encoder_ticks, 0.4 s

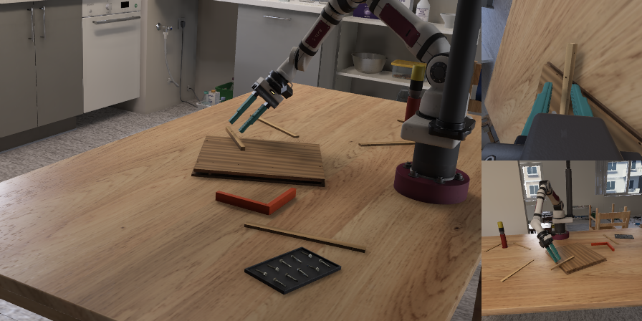R joints 18 53 90 60 45 -42, 542 -23 55, 47 47 -75, -55 -50 -67, 28. Camera -309 1556 567, 44 -84 -32, -87 -49 6
2251,2656,3077,2732,2555,1566,28

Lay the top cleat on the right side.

2153,2638,2978,2292,2542,2061,28
